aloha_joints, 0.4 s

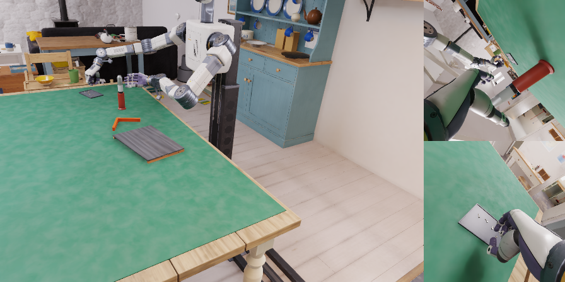R joints 42 58 -39 52 96 -55 -52, 595 -551 50, 0 0 -100, 90 43 0, 7, tips 17 31 106, 18 64 108, 6 43 74, -10 40 66, -21 39 59. L joints 48 14 -92 106 -29 -42 -11, 476 -182 155, 96 -25 -10, 26 96 11, 96, tips 15 12 123, 21 -106 124, 4 -106 125, -12 -107 121, -28 -104 102. Torso joints 694. Base. Camera 994 1580 733, -49 -74 -46, -85 52 6
[0.844, 0.238, -1.604, 1.856, -0.510, -0.737, -0.198, 1.00, 0.015, 0.012, 0.123, 0.021, -0.106, 0.124, 0.004, -0.106, 0.125, -0.012, -0.107, 0.121, -0.028, -0.104, 0.102, 0.731, 1.012, -0.689, 0.899, 1.683, -0.958, -0.916, 0.07, 0.017, 0.031, 0.106, 0.018, 0.064, 0.108, 0.006, 0.043, 0.074, -0.010, 0.040, 0.066, -0.021, 0.039, 0.059, 0.694, 0.000, 0.000, 0.000]

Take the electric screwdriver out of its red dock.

[0.896, 0.179, -1.561, 1.655, -0.488, -0.591, -0.149, 1.00, 0.015, 0.012, 0.123, 0.021, -0.106, 0.124, 0.004, -0.106, 0.125, -0.012, -0.107, 0.121, -0.028, -0.104, 0.102, 0.729, 1.012, -0.688, 0.899, 1.684, -0.957, -0.918, 0.07, 0.017, 0.032, 0.107, 0.017, 0.063, 0.109, 0.006, 0.043, 0.074, -0.010, 0.040, 0.066, -0.021, 0.039, 0.060, 0.694, 0.000, 0.000, 0.000]
